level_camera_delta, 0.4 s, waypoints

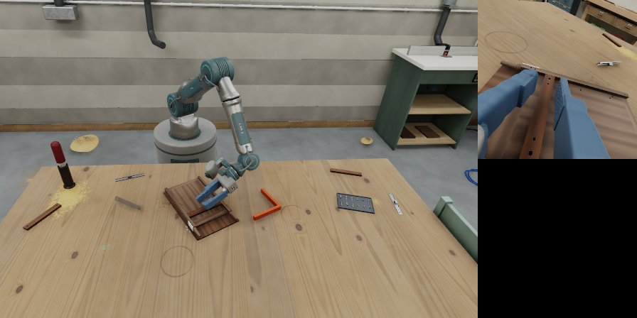R -122 829 919, -75 43 -50, -56 0 83, 31. Base. Camera 1654, 2 56 82, 100 -3 0

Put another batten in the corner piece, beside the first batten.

R519486561499553500509 B500500500
